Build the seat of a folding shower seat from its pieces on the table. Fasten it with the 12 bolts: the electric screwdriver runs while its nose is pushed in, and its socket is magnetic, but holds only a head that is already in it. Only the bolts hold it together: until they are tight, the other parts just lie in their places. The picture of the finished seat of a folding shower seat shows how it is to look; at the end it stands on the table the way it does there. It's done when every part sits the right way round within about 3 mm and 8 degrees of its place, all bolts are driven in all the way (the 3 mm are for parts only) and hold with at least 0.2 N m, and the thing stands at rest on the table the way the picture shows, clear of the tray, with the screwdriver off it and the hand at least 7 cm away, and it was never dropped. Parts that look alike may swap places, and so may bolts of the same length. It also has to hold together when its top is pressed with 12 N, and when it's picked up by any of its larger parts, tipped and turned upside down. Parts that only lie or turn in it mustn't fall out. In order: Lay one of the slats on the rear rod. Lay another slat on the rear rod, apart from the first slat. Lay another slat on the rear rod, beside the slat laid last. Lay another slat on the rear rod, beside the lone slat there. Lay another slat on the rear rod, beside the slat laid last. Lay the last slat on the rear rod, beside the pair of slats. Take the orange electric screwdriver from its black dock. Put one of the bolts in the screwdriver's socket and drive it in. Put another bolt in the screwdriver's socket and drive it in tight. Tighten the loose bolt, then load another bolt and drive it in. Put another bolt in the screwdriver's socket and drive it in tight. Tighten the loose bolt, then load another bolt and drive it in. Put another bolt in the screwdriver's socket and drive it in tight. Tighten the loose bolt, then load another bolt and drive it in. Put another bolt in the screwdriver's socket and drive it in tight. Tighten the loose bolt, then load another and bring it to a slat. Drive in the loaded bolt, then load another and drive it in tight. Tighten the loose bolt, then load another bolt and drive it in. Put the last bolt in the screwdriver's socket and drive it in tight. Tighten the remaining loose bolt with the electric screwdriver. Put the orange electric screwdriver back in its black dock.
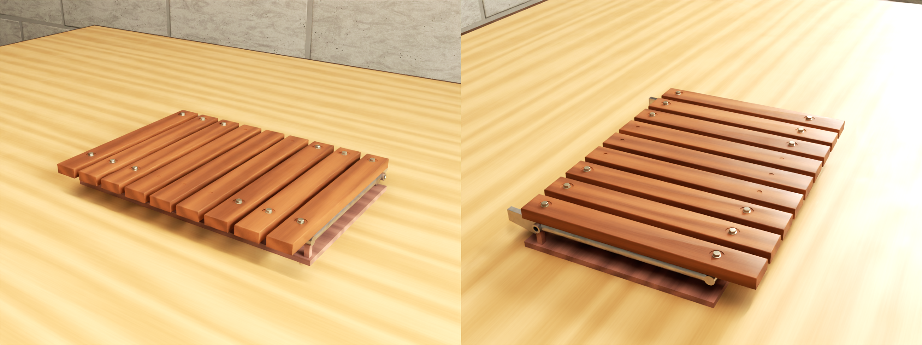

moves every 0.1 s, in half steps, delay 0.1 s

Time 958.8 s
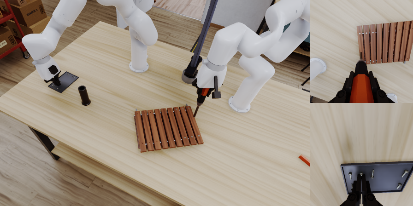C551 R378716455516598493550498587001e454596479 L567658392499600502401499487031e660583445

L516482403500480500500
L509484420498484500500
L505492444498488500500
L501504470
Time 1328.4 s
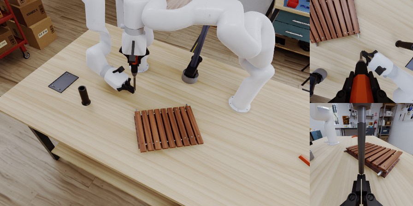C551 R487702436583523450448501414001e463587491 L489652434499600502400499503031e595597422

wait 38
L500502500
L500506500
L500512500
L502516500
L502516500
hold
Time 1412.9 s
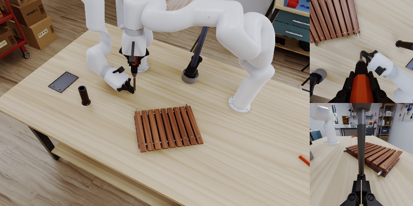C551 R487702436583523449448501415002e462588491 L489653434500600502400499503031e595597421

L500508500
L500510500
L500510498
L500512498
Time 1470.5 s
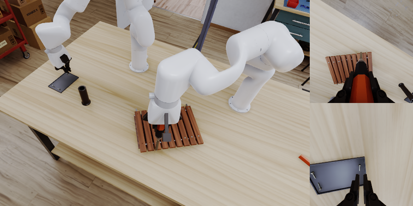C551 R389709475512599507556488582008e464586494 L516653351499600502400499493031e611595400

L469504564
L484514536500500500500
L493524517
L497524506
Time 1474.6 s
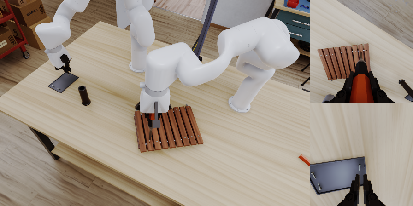C551 R389709475512599507556488582008e464586494 L510658363499600502400499494031e609594404

hold
hold
hold
hold
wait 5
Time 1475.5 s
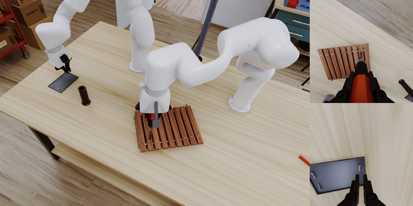C551 R389709475512599507556488582008e464586494 L510658363499600502400499494031e609594404

hold
hold
hold
hold
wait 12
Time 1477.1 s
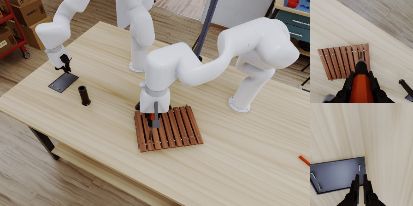C551 R389709475512599507556488582008e464586494 L510658363499600502400499494031e609594404

hold
hold
hold
hold
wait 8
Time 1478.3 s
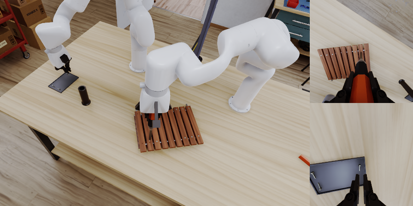C551 R389709475512599507556488582008e464586494 L510658363499600502400499494031e609594404

hold
hold
hold
hold
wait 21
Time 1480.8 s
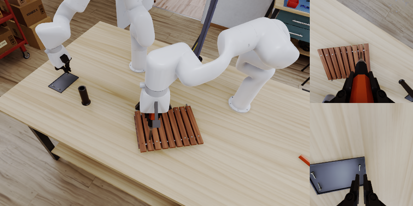C551 R389709475512599507556488582008e464586494 L510658363499600502400499494031e609594404

hold
hold
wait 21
L500500500
L500502500
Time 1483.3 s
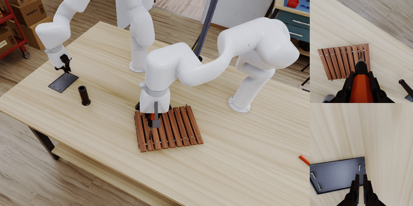C551 R389709475512599507556488582008e464586494 L510658363499600502400499494031e609594404

L500506500
L500506500
L502506500
L502504500
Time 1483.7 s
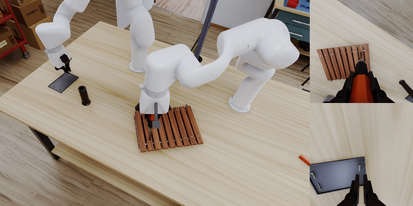C551 R389709475512599507556488582008e464586494 L511660363499600502400499494031e609594404

L500504500
L500504500
L500506500
L500506500
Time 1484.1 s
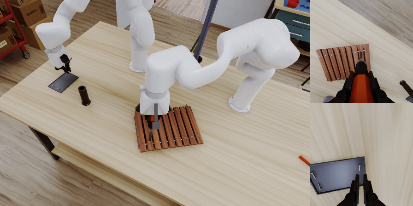C551 R389709475512599507556488582008e464586494 L511661363499600502400499494031e609594404

L500504500
L502506500
hold
hold
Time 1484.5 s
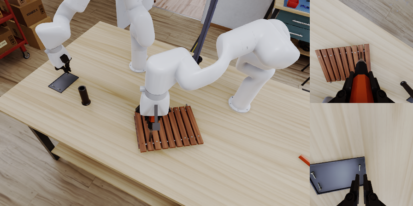C551 R389709475512599507556488582008e464586494 L511663363499600502400499494031e610594404

hold
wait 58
L500500500
L498502500
hold
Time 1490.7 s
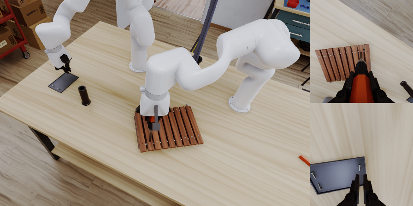C551 R389709475512599507556488582008e464586494 L511663363499600502400499494031e610594404

L500502502
L500502502
L498504502
L498504500
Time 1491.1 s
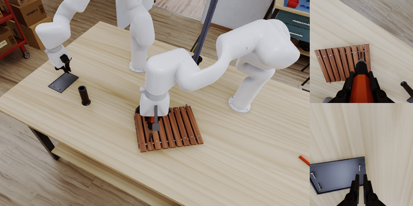C551 R389709475512599507556488582008e464586494 L511664363499600502400499494031e609594404

L500504500
L500504502
hold
hold
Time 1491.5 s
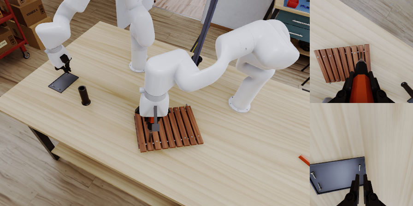C551 R389709475512599507556488582008e464586494 L510664363500600502400500494031e609594403

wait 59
L500500500
L500496498
L500492498
L500486498
L498484500
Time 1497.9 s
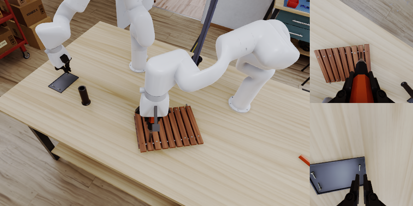C551 R389709475512599507556488582008e464586494 L511663363499600502400499494031e609594404

L500490500
hold
hold
hold
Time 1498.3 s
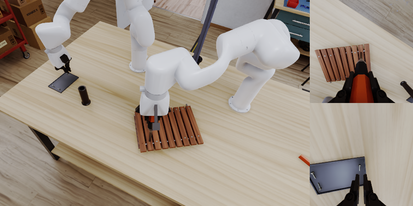C551 R389709475512599507556488582008e464586494 L511662363499600502400499494031e609594404

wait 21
L500500500
L500502500
L500504502
hold
L500502500
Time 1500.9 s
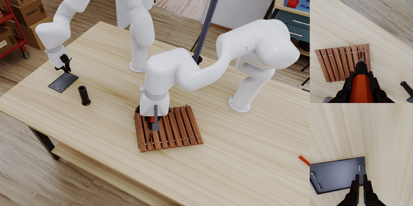C551 R389709475512599507556488582008e464586494 L511663364499600502400499494031e609594404

L498502500
L500504500
L500504502
L500504502
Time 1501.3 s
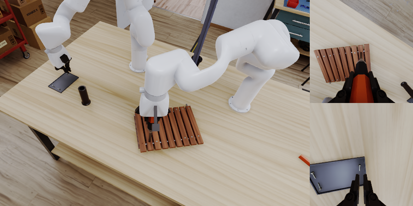C551 R389709475512599507556488582008e464586494 L510664364499600502400499494031e609594404

hold
L500504500
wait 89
L502506500
L502514500
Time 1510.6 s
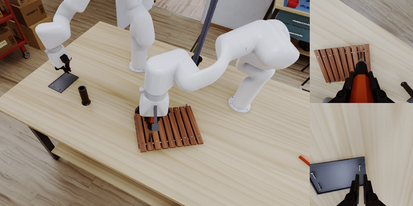C551 R389709475512599507556488582008e464586494 L510664364499600502400499494031e609594404

R500502500 L504522501
R498516500 L504522501
R498532500500498500500
R498530500
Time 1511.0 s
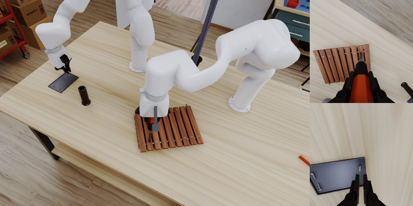C551 R389711475512599507556488582008e462587493 L510665364498600502400499494031e610594404

R498518498 L504518501
R498510498
R502512500 L504520499
R502510500e493502505 L504520499
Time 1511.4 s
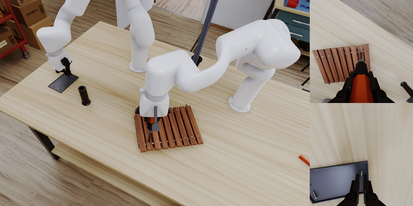C551 R389715475512599507555488582008e460588492 L510665364498600502400498494031e610594404

R500508500
R498506498
R497502495
R495500495
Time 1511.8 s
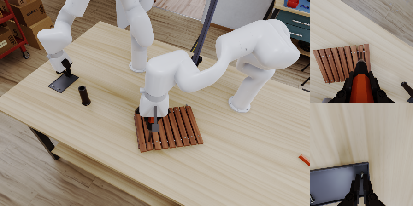C551 R389716475511599507555488582008e459589493 L510665364499600502400499494031e609594404

R497502495
R498500498492500499500 L506522501
R498500500485502495500
R499502506481502493500 L504516499
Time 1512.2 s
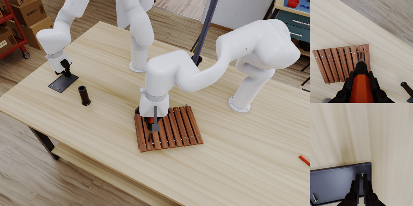C551 R388716474512599505555490583008e459589493 L510665364498600502400498494031e610594404

R500504502483500493500 L504508499
R500504502488500496500 L504502499
R500504500496502499491 L502496500
L502494502
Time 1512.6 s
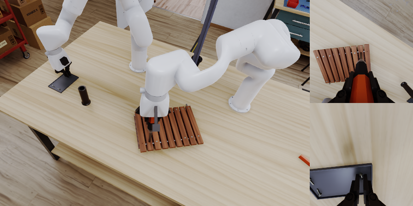C551 R388716474516598493555497583008e458589495 L511664364499600502400499494031e610594404

L502494500
hold
L498494500
hold
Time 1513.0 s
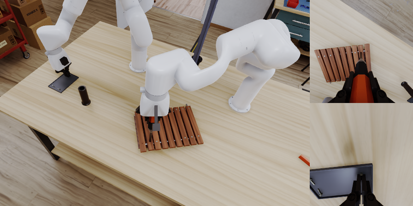C551 R387716474515599493556497583002e457589495 L511664364499600502400499494031e610594404

hold
hold
hold
hold
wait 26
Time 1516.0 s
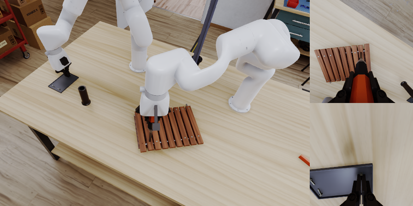C551 R387716474515599493556497583002e458589495 L511663364499600502400499494031e610594404

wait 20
R502500502 L500496500
R504482503 L497490508
R504462501500498498500 L492480521
R509454493494488499500 L484476548500502500500
R526462488487474496500 L476476573500504500500
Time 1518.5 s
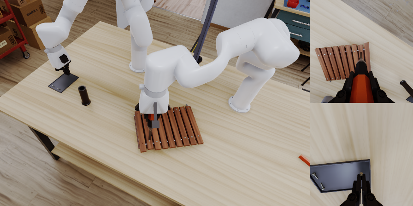C551 R388711474516599493555497584002e460588496 L510661366499600502400499494031e609594404

R552478480475452492500 L473478591500504500500
R570488471467436489500 L472474595500504500500
R582496469462426488500 L469472602500504500500
R580494469459426489500 L469474602500504500500
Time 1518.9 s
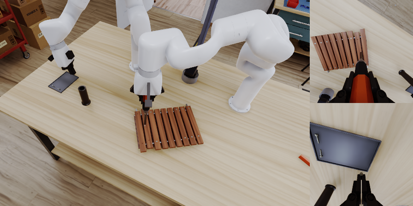C551 R400707470526595483520512597002e466585499 L503656385499600502400499497031e608592409

R582494469455426491500 L471476603500504500500
R580494467452430494500 L471474603500504500500
R582494469448432496500 L471472603502504500500
R580492467445434499500 L472470599500504500500
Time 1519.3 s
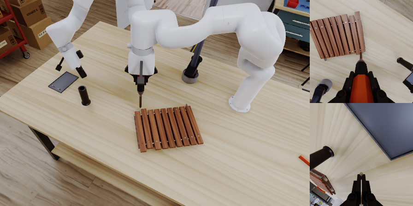C551 R419705462545584470466547582002e470583500 L496650410499600502400499500031e603593415

R582494467443434501500 L472472597500504500500
R583496465441436502500 L474474597500504500500
R585496465437440504500 L479480580500504500500
R582496467434446505500 L484488558
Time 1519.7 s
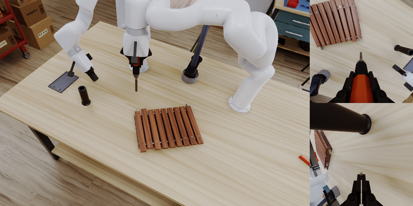C551 R437704456560570462438571533002e471583500 L491645429500600502400500503031e596597420

R584496467432448507500 L491506531
R582496469431452511500 L495518515
R582496467427454512500 L498518502
R580496469425458512500
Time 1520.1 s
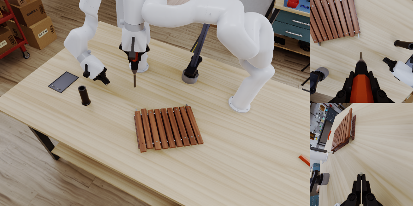C551 R454704449571553455432567472002e469584499 L489648433500600502400500503031e594598421

R580494469423462514500 L500496500
R582494469420466515500
R578494470422470518500e465514500
R578496470422472516500
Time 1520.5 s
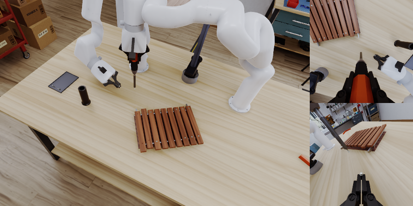C551 R471703443580534450440531426002e463586498 L489648433500600502400500503031e595597421

R565496472441480513500
R557496475462486508500
R546498477481492505500
R535500482494498501500
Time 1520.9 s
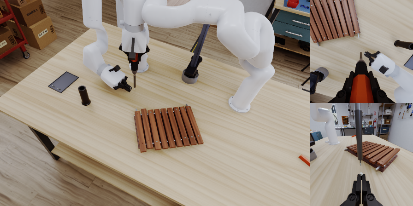C551 R484702437584523450449502414002e458588496 L489648433500600502400500503031e594597421

R522500487
hold
hold
hold
L500498500502500502500
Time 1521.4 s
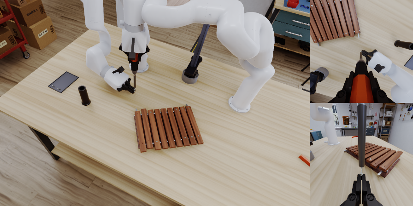C551 R487702436584522450449501414002e459588495 L489648433500600502400500503031e594598421

hold
hold
hold
hold
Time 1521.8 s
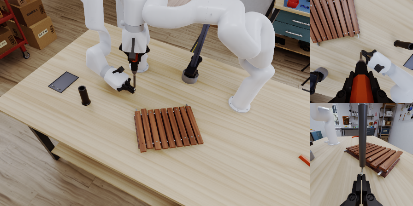C551 R487702436584522450449501414002e459588495 L489648433499600502400499503031e595597421

hold
hold
hold
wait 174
L500494500
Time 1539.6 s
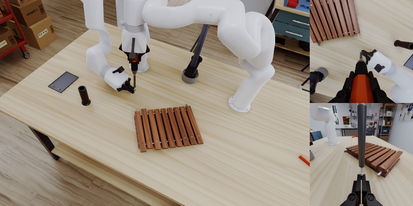C551 R486702436584522450449501414002e459588495 L489648433499600502400499503031e595597421

L500490500
L502484498
L505484495
L506484489
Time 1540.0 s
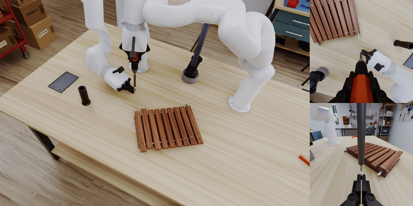C551 R487702436584522450449501414002e459588495 L490646433499600502400499503031e595597421

L509488483
L509490485
hold
L502498500
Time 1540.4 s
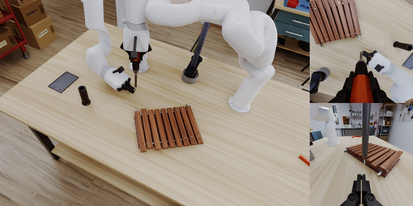C551 R487702436584522450449501414002e459588495 L491644430499600503400499503031e597596421

hold
hold
hold
hold
hold
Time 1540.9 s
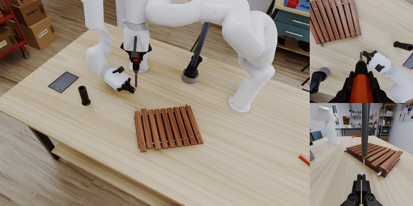C551 R487702436584522450449501414002e459588495 L491644430499600503400499503031e597596421

hold
hold
hold
hold
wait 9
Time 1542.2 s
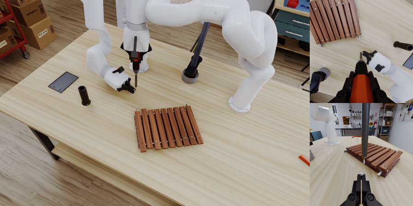C551 R487702436584522450449501414002e459588495 L491644430499600503400499503031e597596421

hold
hold
hold
hold
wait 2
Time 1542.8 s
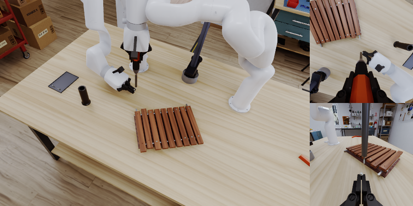C551 R487702436584522450449501414002e459588495 L491644430499600503400499503031e597596421

hold
hold
hold
hold
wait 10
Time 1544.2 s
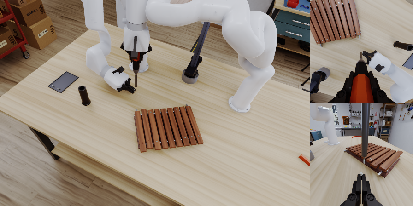C551 R487702436584522450449501414002e459588495 L491644430499600503400499503031e597596421

hold
hold
hold
hold
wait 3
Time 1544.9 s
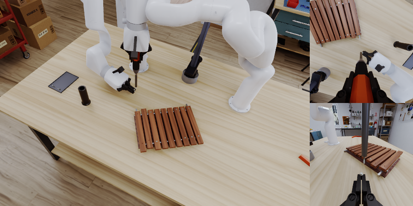C551 R487702436584522450449501414002e459588495 L491644430499600503400499503031e597596421

hold
hold
hold
hold
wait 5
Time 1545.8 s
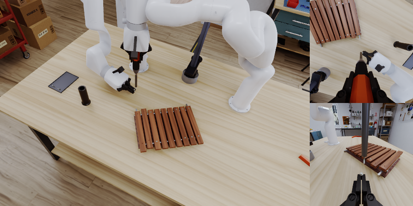C551 R487702436584522450449501414002e459588495 L491644430499600503400499503031e597596421

hold
hold
hold
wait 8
L501498496
